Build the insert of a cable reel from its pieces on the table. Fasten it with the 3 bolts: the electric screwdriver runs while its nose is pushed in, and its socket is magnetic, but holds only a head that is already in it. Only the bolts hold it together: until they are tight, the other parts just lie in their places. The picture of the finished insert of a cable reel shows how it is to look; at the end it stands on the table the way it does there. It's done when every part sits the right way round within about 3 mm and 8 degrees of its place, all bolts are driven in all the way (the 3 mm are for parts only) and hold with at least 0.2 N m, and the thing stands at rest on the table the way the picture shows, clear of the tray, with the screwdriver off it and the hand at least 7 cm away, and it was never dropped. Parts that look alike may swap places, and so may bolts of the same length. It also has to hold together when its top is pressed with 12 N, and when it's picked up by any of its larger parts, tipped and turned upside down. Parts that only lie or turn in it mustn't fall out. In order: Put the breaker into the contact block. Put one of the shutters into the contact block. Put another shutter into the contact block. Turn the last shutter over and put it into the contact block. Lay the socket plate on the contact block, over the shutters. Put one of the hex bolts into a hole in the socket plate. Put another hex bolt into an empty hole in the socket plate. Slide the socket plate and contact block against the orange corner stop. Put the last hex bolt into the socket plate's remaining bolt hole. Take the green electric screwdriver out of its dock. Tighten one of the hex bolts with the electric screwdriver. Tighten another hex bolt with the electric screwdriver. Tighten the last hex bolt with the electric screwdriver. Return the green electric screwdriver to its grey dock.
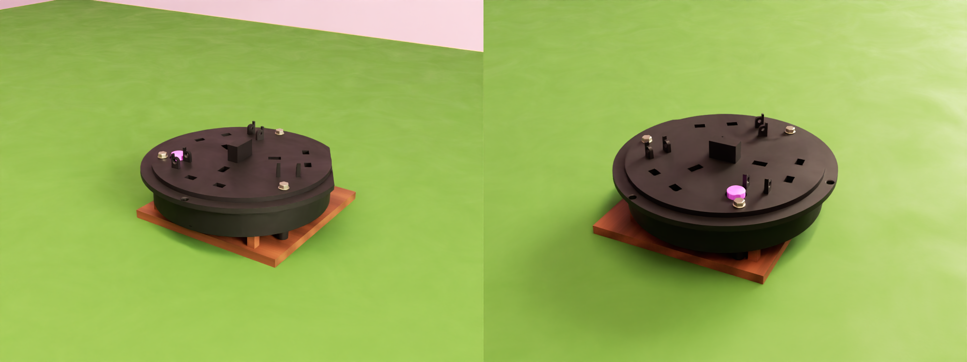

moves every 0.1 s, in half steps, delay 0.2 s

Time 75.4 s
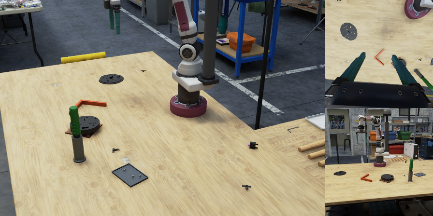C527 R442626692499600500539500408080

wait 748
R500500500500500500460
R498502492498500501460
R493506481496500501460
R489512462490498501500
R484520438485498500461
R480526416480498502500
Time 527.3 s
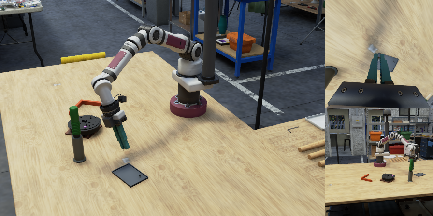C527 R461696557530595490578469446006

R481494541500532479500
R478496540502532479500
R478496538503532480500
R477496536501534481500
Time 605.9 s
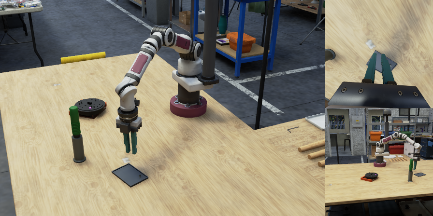C527 R468697548502600506594500466014

R527516449492464502500
R523518456492468502500
R517520464494474502500
R510520476496484501500
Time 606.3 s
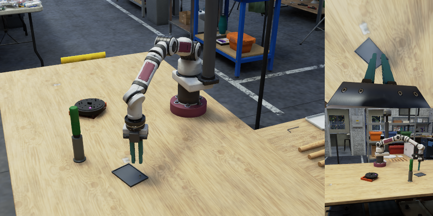C527 R473700539501600503599500490014

R505516488496492501500
R501510496
hold
hold
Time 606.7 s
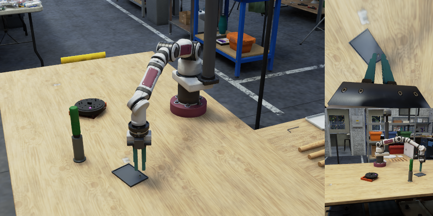C527 R476704533499600500600501504014

hold
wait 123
R499506498
R499514496
R499520496
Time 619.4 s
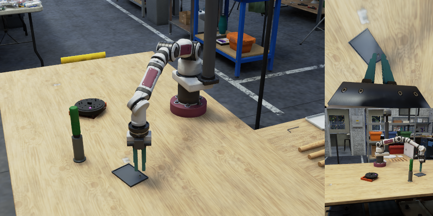C527 R476704533499600499600501503014

R499522496
R497518497
R495510497
R492504500
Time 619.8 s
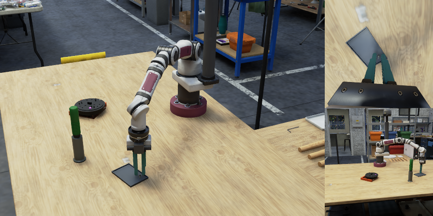C527 R475708532500600500600500503014

R489502499
R489500499
R491500498
R494498500
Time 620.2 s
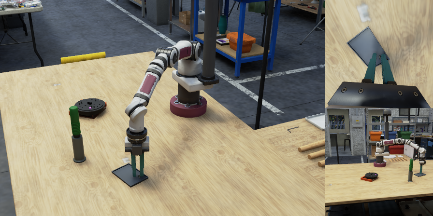C527 R474709532500600500600500503014

R496496499
R498494501500496500500
R500494500500490500500
R500494500500480500500
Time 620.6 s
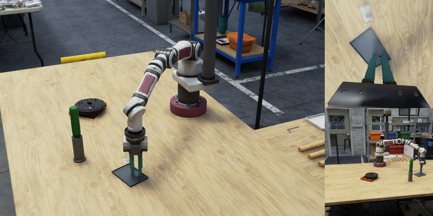C527 R472709532500600499600500503014

R499494498500470500500
R500494500500462500500
R500496500500460500500
R500496500500460500500
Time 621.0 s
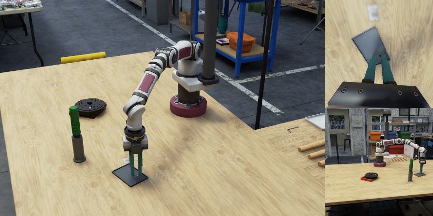C527 R472707532500600499598500520014

R500498500500462500500
R500498500500468500500
R500498500500476500500
R500498500500484500500
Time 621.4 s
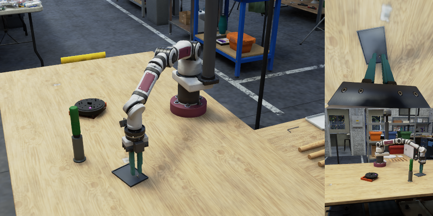C527 R472707532500600500589500546014

hold
hold
hold
hold
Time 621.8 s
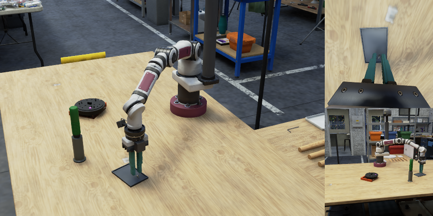C527 R472706532500600500584500555014

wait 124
R501502502500504500497
R501506502500508500507
R502512501500512500500
R502518501500514500500
R502518501500510500500
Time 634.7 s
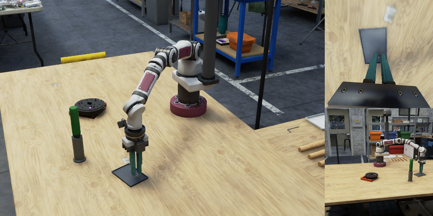C527 R473707532500600500586500551011

R501512502
R500506500
hold
R500502500500500500489
